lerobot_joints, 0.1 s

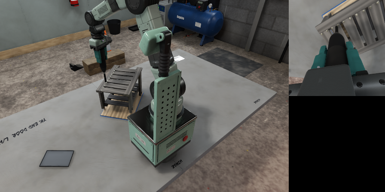R joints -4 18 8 101 -3 62 -7, 442 48 1134, -1 0 -100, 34 -94 0, 37. Camera -491 473 1644, 63 -48 -61, -62 -79 -2
{"j1.pos": -3.8, "j2.pos": 17.8, "j3.pos": 7.8, "j4.pos": 100.5, "j5.pos": -2.7, "j6.pos": 62.2, "j7.pos": -7.1, "grip.pos": 39}

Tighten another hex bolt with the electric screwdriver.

{"j1.pos": -3.5, "j2.pos": 18.0, "j3.pos": 7.7, "j4.pos": 100.5, "j5.pos": -2.8, "j6.pos": 61.8, "j7.pos": -7.5, "grip.pos": 29}
